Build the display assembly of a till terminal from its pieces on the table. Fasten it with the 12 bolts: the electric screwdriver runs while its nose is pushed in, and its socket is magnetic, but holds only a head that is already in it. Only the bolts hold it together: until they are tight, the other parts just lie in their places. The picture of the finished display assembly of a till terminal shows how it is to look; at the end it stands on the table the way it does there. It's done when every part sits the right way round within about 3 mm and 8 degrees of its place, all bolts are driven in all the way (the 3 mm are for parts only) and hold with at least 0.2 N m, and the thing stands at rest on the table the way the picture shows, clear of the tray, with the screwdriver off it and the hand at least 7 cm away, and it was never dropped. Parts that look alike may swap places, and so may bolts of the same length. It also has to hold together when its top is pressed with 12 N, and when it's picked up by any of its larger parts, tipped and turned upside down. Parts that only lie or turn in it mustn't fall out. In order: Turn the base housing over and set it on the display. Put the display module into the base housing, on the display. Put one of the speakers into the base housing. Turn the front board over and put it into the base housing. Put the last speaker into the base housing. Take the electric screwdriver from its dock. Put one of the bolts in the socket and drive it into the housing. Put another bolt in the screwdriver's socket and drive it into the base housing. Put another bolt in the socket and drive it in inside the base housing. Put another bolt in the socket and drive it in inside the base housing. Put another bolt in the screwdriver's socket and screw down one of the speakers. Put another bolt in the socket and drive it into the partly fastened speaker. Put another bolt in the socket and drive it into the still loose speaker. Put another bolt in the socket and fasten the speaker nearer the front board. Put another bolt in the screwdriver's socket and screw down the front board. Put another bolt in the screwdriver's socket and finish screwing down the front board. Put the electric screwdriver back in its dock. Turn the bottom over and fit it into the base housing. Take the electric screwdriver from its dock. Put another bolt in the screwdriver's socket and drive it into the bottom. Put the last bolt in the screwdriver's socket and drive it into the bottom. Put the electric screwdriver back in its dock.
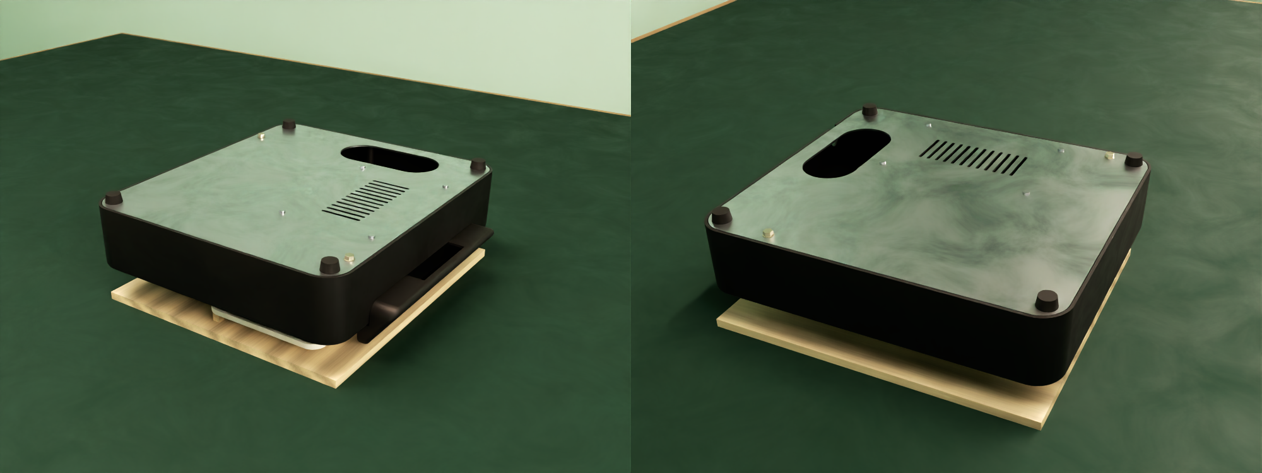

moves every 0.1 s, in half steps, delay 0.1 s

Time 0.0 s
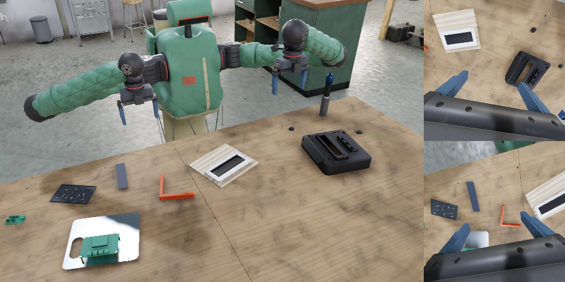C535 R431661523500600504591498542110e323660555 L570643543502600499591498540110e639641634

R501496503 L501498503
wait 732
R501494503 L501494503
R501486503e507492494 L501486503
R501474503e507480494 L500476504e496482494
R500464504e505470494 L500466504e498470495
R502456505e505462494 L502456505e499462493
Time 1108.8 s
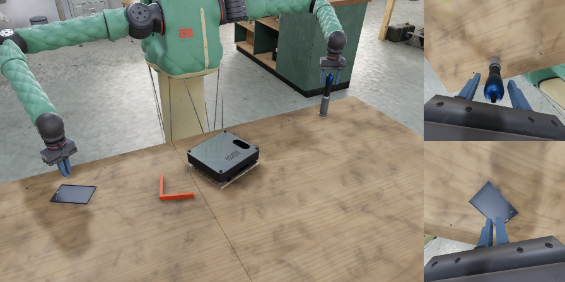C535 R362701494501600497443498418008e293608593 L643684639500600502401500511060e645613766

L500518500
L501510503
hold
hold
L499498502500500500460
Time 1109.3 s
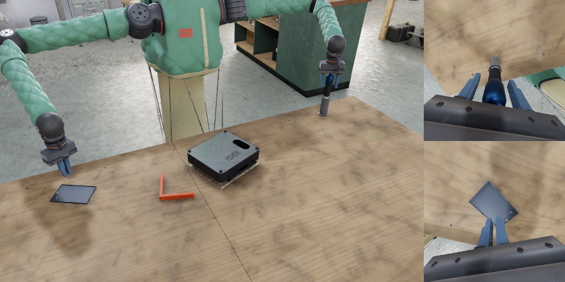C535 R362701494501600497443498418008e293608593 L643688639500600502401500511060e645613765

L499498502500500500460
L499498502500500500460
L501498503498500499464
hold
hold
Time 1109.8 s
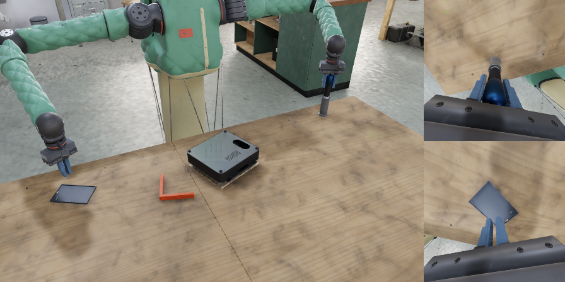C535 R362701494501600497443498418008e293608593 L643688639500600502401500511035e645613765

hold
hold
hold
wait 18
R499498502500496500503 L502490501
R497500501500484500500 L502470501
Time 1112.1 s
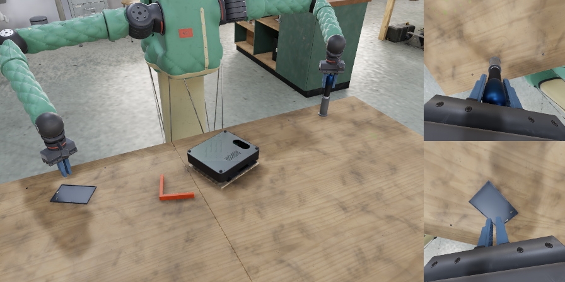C535 R362701494501600497443498418008e293608593 L643688639500600501401500511035e645613765

R494502499500470500500 L500446500
R488504497500454500500 L499422502
R485504495500444500500 L497408501
R485506495500442500500 L496406500e505500489
R485506495500442500500 L487412494502498501500
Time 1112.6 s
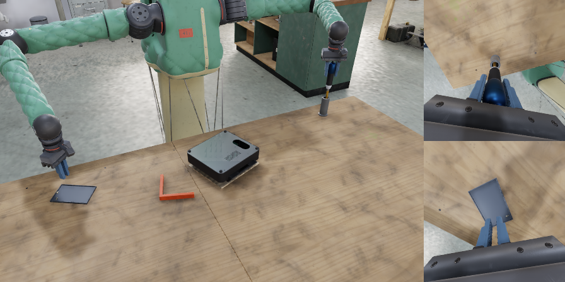C535 R359703493502600498479498402011e293608593 L643670639500600501401500511035e644613767

R486506496500440500500 L469420481500494504500
R487506494500440500500 L450434466497492505500
R487508494500440500500 L431456455497490505500
R485506495498440499500 L417470446497488507500
R485506495498440499500 L411476444496486509500
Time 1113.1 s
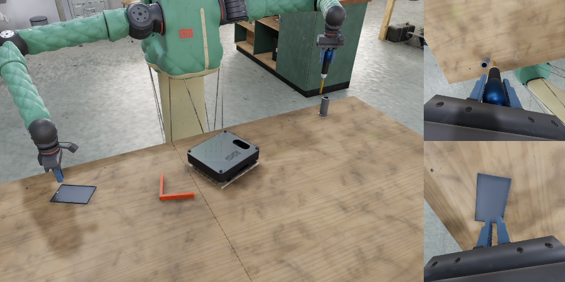C535 R355706491504600499541498409011e293609593 L628653629496600499400496503035e650607755

R485506495500440500500 L412478446498486510500e529456423
R486506496500440500500 L414478447498488508500
R486506496500440500500 L414478447497488507500e523450416
R486506498500440500500 L413478449498486510500
R485504495500440500500 L414476447498486510500
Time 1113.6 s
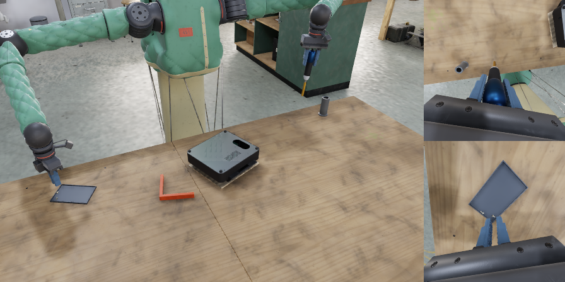C535 R351708489504600502584498446011e294608592 L604647613488599496401488490035e657595734

R485508495499440502500 L413478449498486510500e513452405
R488518497497444501500 L416476448498488510500
R492538498498454499500 L417476446498488510500e503452402
R494552499500468500500 L416476448498486510500
R497544501500484500500e512524479 L417474446498486508500
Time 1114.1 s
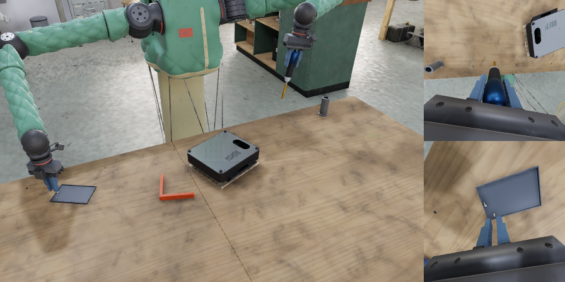C535 R348718487502600503599498490011e295613591 L580642598480598493405479478035e659583710

R501528503 L417476446498488508500
R501516503 L415478445499488511500
R500508504 L416480448499486511500e483464398
L417476446498486510500
R501496503 L418474444498488510500
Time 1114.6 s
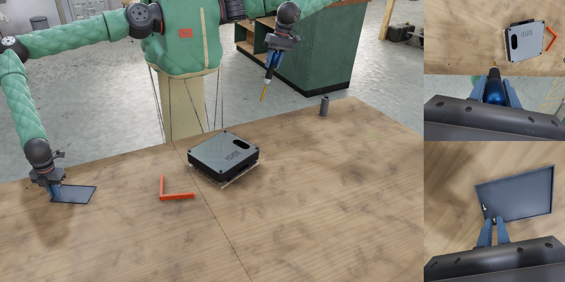C535 R348723487503600503600498492011e296613590 L559638584474596491410472468035e656574688

L416474444499488511500e469466395
L415476445499486511500
L415476445499486511500e461472403
L416478448499488511500
L414476447499488511500
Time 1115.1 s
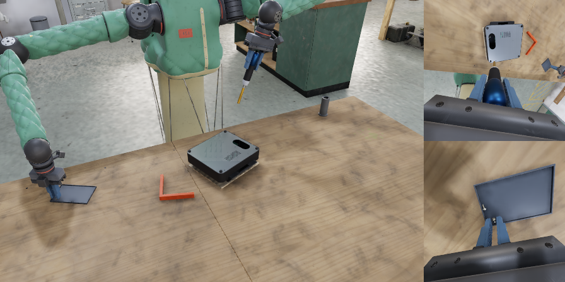C535 R348723487502600503600498492011e296614590 L535632569467593487417464457035e648565662

L415474445499488511500e451476405
L416474444501486512500
L418478444501488512500
L417478446499488511500e443488414
L419476447499488511500
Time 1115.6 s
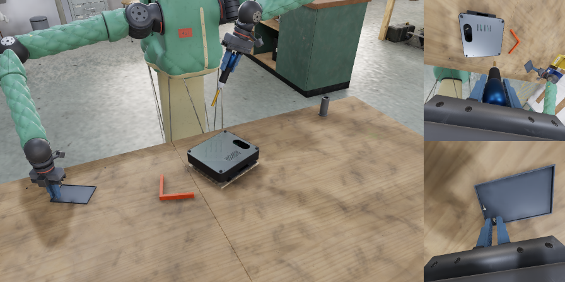C535 R347723487502600503600498492011e296613590 L512627553459590485426458447035e635559639

L417476446501488512500
L419476447501488512500e434492423
L424476450500488509500
L432476456500490509500
L451482468501492507500
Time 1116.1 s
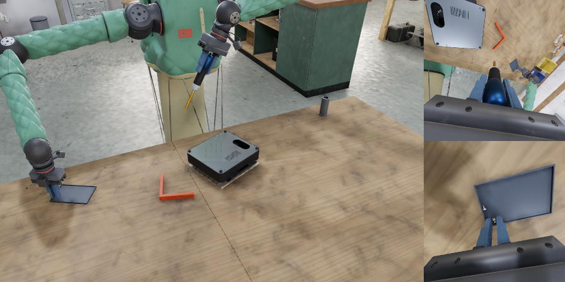C535 R347723487503600503600498492011e295613590 L487621537453586482437453438035e617553617

L469488481499494506500
L483490490
L491492496
hold
hold
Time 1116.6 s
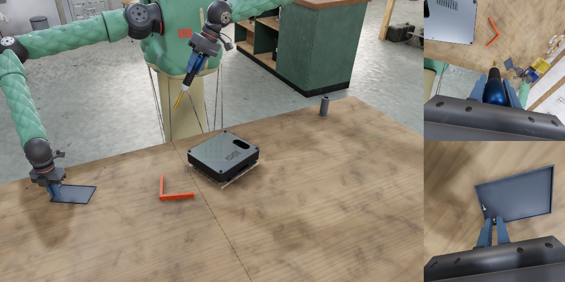C535 R348723487502600503600498492011e295613590 L482620534451585480440451437035e613553614

hold
hold
hold
L503494503
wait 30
R501498503
R500504504
R500508504
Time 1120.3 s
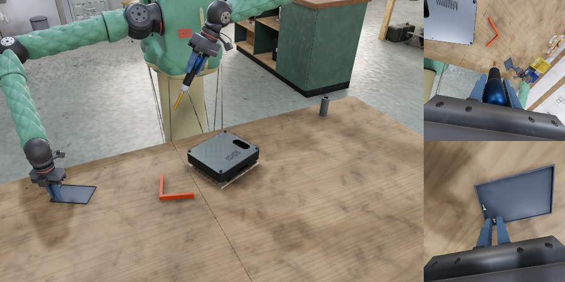C535 R348724487503600503600498492011e295613590 L482620534451585480440451437035e613553614

R499508502
R499506502
R501502503
hold
R501496503499500502489
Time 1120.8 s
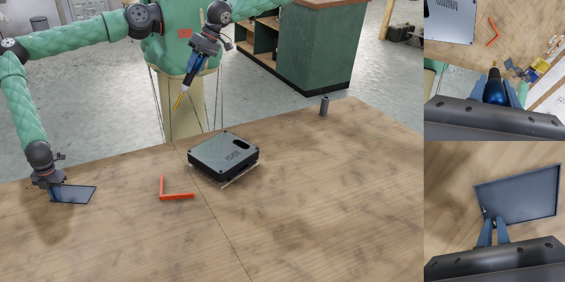C535 R347726487502600503600498492011e296614589 L482620534451585480440451437035e613553614

hold
R502496501500500500500
hold
R501496503
R502488505
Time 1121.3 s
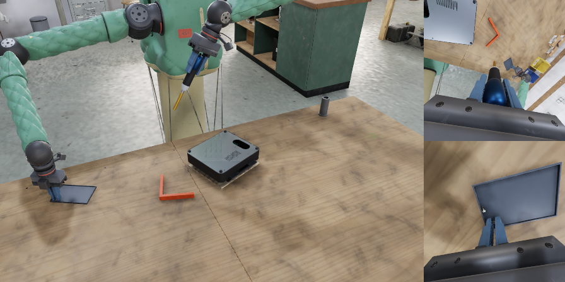C535 R347726487502600503600498492006e296614589 L482620534451585480440451437035e613553614

R504480511
R506484516
R510496520
R508504517
R503508508
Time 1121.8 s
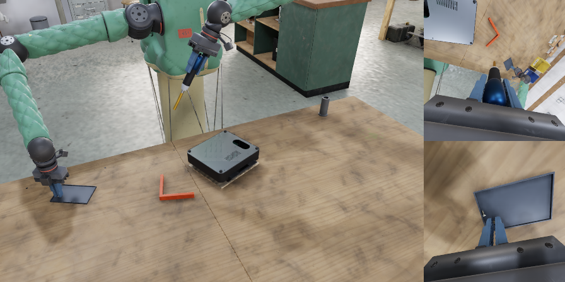C535 R349724490502600503600498492006e295612591 L482620534451585480440451437035e613553614

R501504503
R502500501500500500514 L501496503
R501496503500500500505
hold
R501490503
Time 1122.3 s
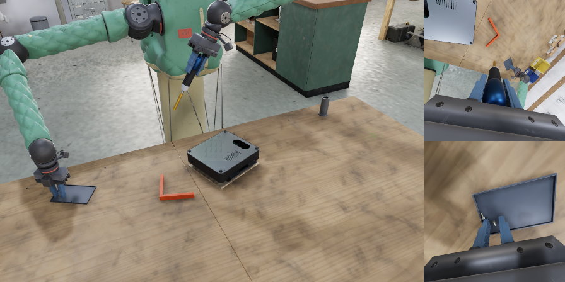C535 R349726490502600503600498492011e295613590 L482620534451585480440451437035e613553614

R502482501
R501480503
R501484503
hold
hold
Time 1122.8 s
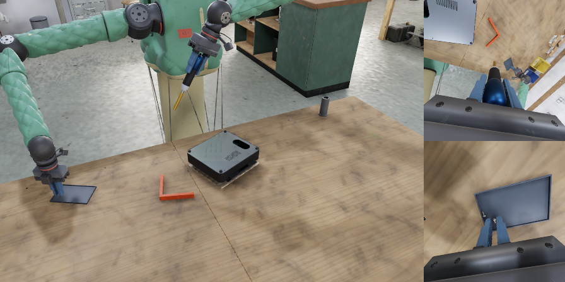C535 R349723490502600503600498492011e295612591 L482620534451585480440451437035e613553614

R501496503
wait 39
R501494503
R501480503
R501462503
R501442503
R502430501500500500503
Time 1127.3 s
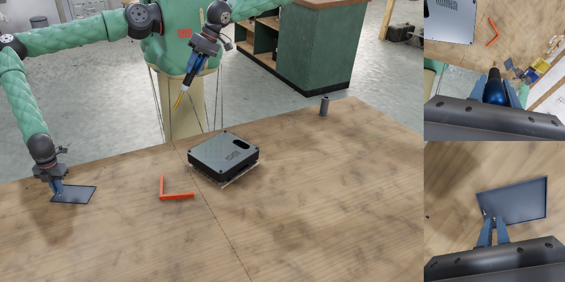C535 R349719490502600503600498492011e294610592 L482620534451585480440451437035e613553614

R499452493500494500500
R498494479500488500500
R499528482500490500497
R502550492
R500548500
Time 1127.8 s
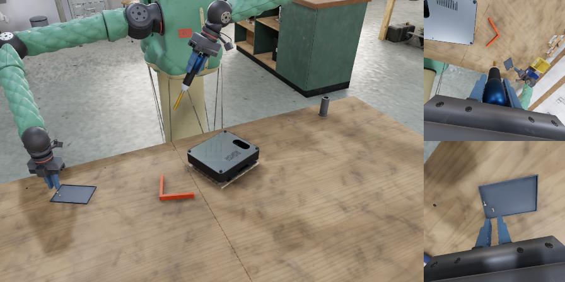C535 R349715487502600503600498498011e295611591 L482620534451585480440451437035e613553613

R500532504
R498518504 L502494505499500502500
R500508504 L502494505
R501502503
hold
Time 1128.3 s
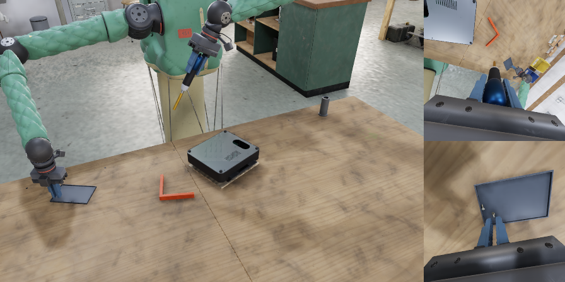C535 R349722487502600503600498498009e296613590 L482620534451585480440451437035e613553614

hold
hold
hold
hold
hold
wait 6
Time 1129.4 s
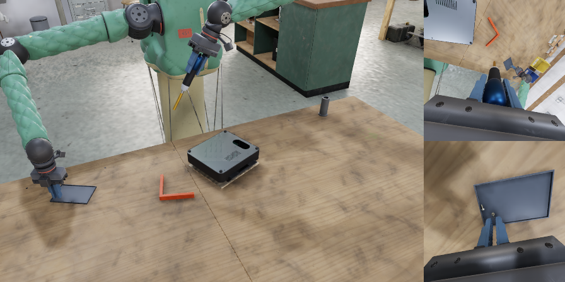C535 R349723487502600503600498498009e296614589 L482620534451585480440451437035e613553614

hold
R501496503
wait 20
R501502503
R501508503
R501510503
R501510503
hold
R501500503
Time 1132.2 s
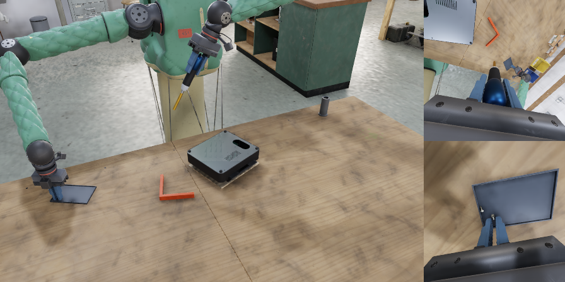C535 R349726487502600503600498498009e296615589 L482620534451585480440451437035e613553614

R501500503498500499491
R501498503
hold
hold
hold
hold
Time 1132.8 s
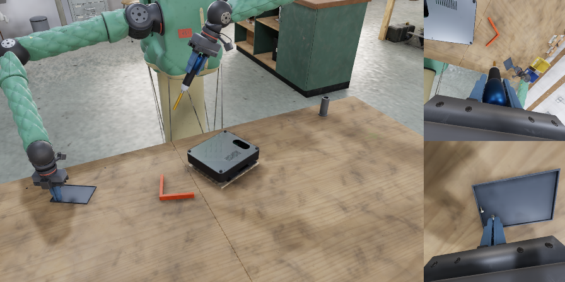C535 R349726487502600503600498498002e296615589 L482620534451585480440451437035e613553614

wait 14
R504482502500502500500
R505460503
R522442510503508495500
R546434519505516489500
R572444525510526483500
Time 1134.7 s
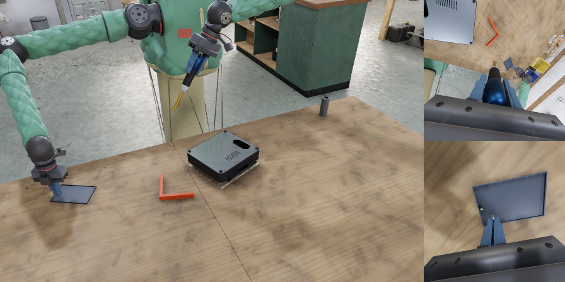C535 R351719488504600503600496495002e295612590 L482620533451585480440451437035e613553614

R592464529515534478500
R604478533517538477500
R606482533520538476500
R603482534520538476500 L493508501
R605480535522538477500 L483522499
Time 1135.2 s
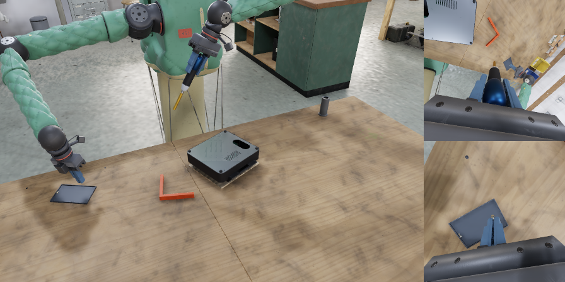C535 R376710495525596512591481463002e296613589 L482620533451585480440451437035e613553614

R605480535525536479500e520524472 L472540494
R605480535528536478500 L465554490
R607478536528536478500 L459562488
R604480537529534480500 L461562489
R602478536531532481500 L463560490
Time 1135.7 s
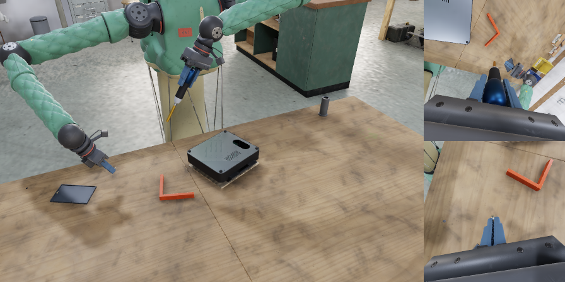C535 R405706505549584521567478429002e299618584 L474633531451585480440451437035e606557605

R604480537533530482500 L460562490
R597476534532528484500 L460560490e452534456
R589472532528524487500e525532470 L465558490
R566468524519516491500 L471544491
R543466516511508496500 L479530497499498502500
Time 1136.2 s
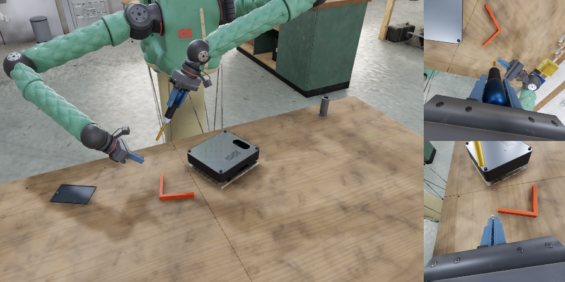C535 R433699514568567528541496409002e305626577 L462653526451585480440451437035e593565593

R523474513503502497500 L488516501
R512480508 L495508502500500500500
R505488504
R501494503500500500500 L499498502
hold
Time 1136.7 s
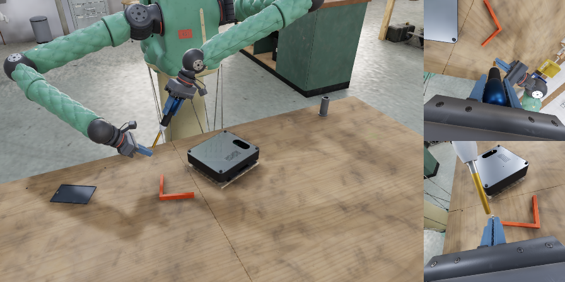C535 R438694516570565528539498408002e305626577 L459657525451585480441451436035e591567591

hold
R501498503
hold
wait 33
R500496504498500504500
R498496508495498506500
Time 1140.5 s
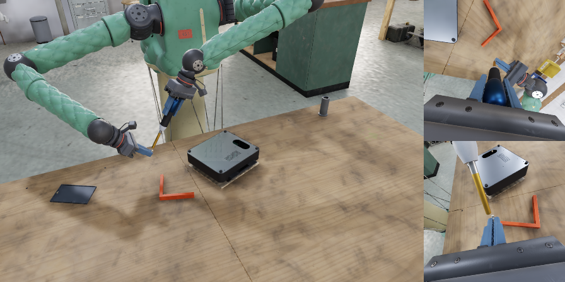C535 R438695516570566528539498408002e305626577 L459658525451585480441451436035e591567591

R499494511492498507500
R500490509
R504488506
R505490504
R503492503
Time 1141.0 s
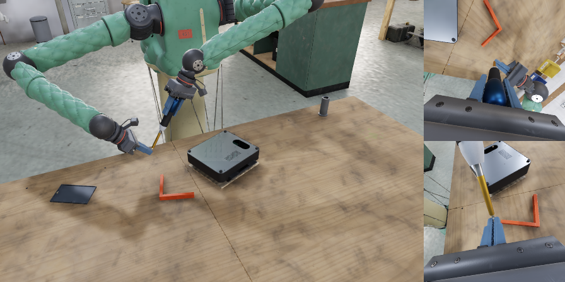C535 R438693518567569526540496408002e305625577 L459657525451585480441451436035e591567591

hold
hold
hold
R503496503
R504496502
R504496502
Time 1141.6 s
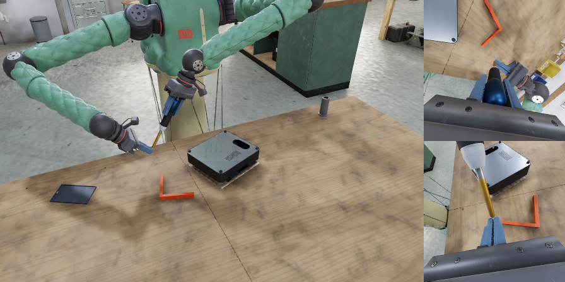C535 R438693518567569526540496408002e305624577 L459657525451585480441451436035e591567591

R502496505
L500494504496508500500
R503494503 L501494503487522499500
L501494503480534495500
L501496503474546490500e499526488
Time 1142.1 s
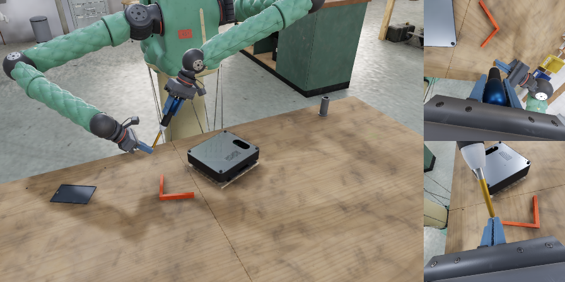C535 R439692518567569526540496408002e305625577 L459657525451585481430449450035e592569591

R501496503 L498496504469554490500
L498496504469554490500
L500498504469554490500
L501494503470554488500
L501494503470554488500
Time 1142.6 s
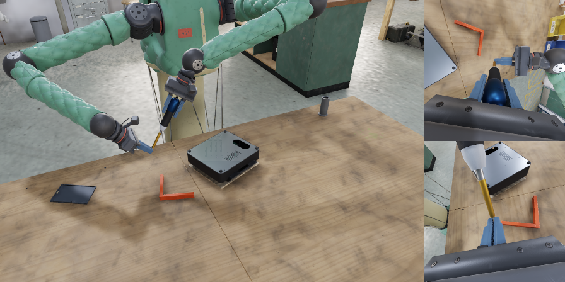C535 R439692518567569526540496408001e305624577 L459657525452586482413451500035e593572591

L501496503471552491500
L501496503475544493500e498522495
L501494503481534493500
L500494504486522496500
hold
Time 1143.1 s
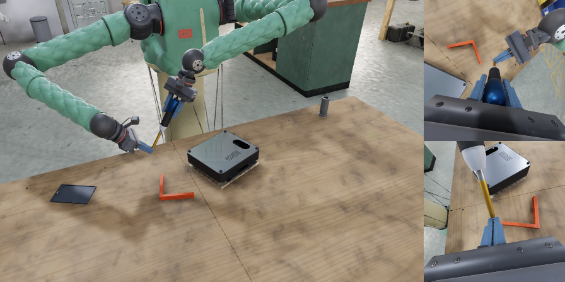C535 R439692518567569526540496408001e305624577 L458657524452586482418464545035e594575590

hold
hold
hold
L501494503
hold
hold
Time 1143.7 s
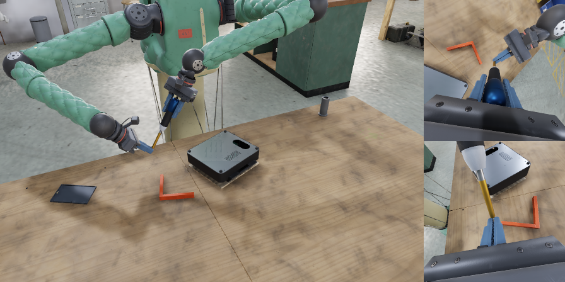C535 R439692518567569526540496408002e305624577 L458657524452586482419465547035e594576590

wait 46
R501498503500500500515
R501498503500500500507
hold
hold
hold
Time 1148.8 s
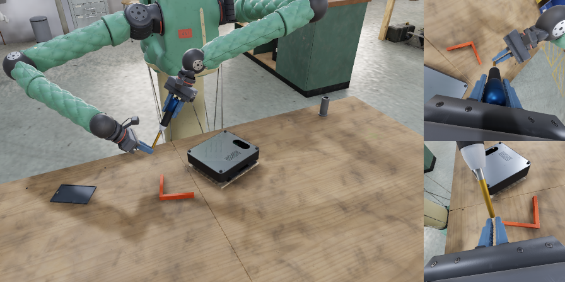C535 R439692518567569527540496408007e305624577 L458657524452586482419465547035e594576591

L511484505501502498500
L526470505502502496500
L552472493502500490500
L575486480507500481500
L588496466511500476500
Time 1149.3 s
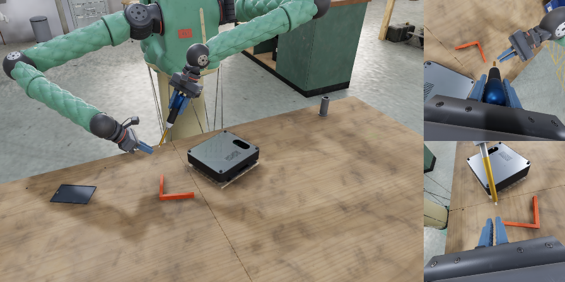C535 R439692518567569526540496408007e305624577 L467653523458589484418469547035e597573593

L592502459512500475500
L592506459510500474500
L594504460511500472500
L594502460511500472500e477488487
L592504459510500474500
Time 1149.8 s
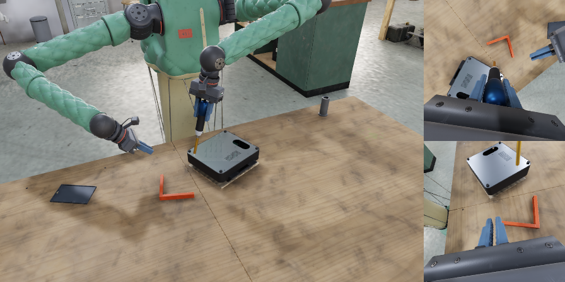C535 R439692518567569527540496408007e305624577 L492655511481598495412485545035e598570595

L583516463509500476500
L569530470507500479500
L546534482504500486500
L520532494503500495500
L506522501502500496500
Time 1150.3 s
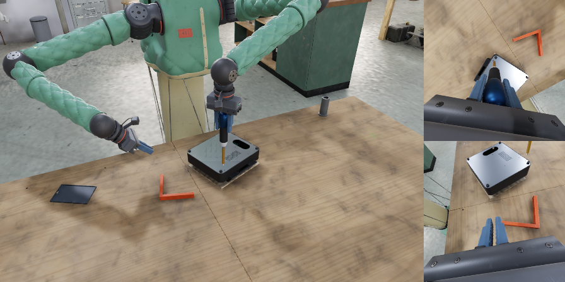C535 R439693518567569527540496408007e305624577 L510662503498600502410498544035e595569593

L503512503
L501502503
hold
hold
hold
hold
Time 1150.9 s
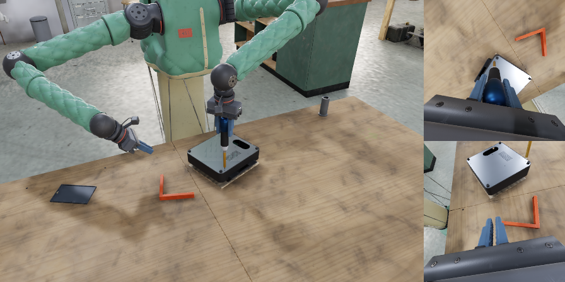C535 R439692518567569526540496408007e305624577 L510665503500600503410498544035e594571591

hold
hold
hold
hold
hold
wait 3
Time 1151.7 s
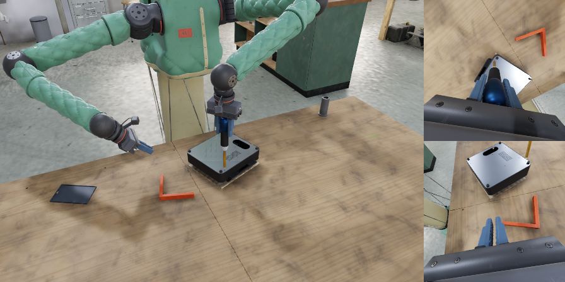C535 R439692518567569526540496408007e305624577 L510665503500600503410498544035e594571591

hold
hold
hold
hold
hold
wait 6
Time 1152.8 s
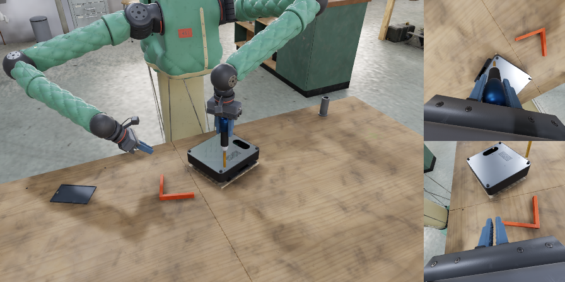C535 R439692518567569526540496408007e305624577 L510665503500600503410498544035e594571591

hold
hold
hold
hold
hold
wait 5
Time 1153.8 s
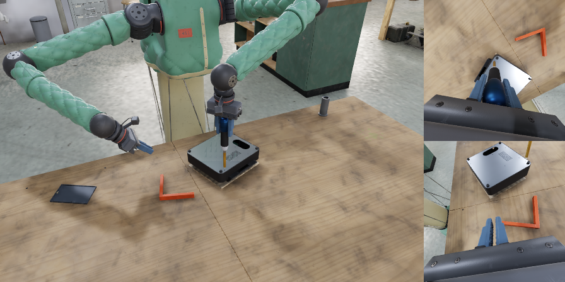C535 R439692518567569526540496408007e305624577 L510665503500600503410498544035e594571591

hold
hold
hold
hold
hold
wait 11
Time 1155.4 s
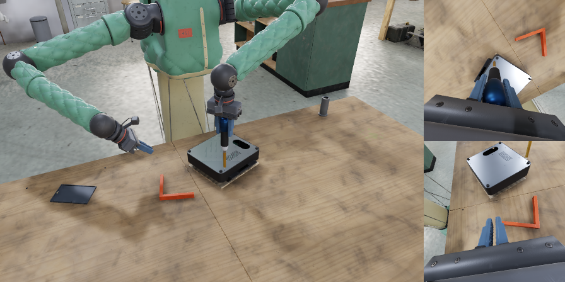C535 R439692518567569526540496408007e305624577 L510665503500600503410498544035e594571591

hold
hold
L501496503
L501500503
L501504503
L501504503
